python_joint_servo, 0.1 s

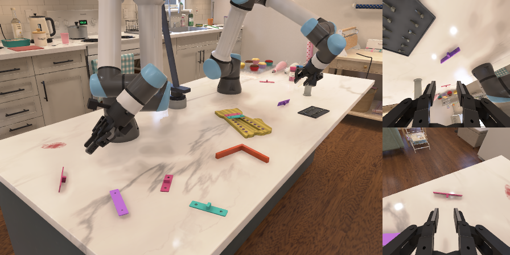R joints -47 -5 153 164 133 63, 252 -672 117, -36 -62 -70, -88 47 5, 30. L joints 3 22 94 78 112 132, 511 355 153, -55 40 -73, -77 -59 25, 41. Camera 980 -1115 516, -57 72 -39, 78 62 1
right.servo_j([-0.818, -0.091, 2.665, 2.855, 2.324, 1.107])
right.gripper.move(0.030)
left.servo_j([0.048, 0.376, 1.638, 1.358, 1.957, 2.309])
left.gripper.move(0.041)

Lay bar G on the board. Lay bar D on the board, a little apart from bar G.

right.servo_j([-0.908, 0.138, 2.701, 3.180, 2.342, 1.096])
left.servo_j([0.028, 0.408, 1.626, 1.331, 1.929, 2.451])
left.gripper.move(0.038)
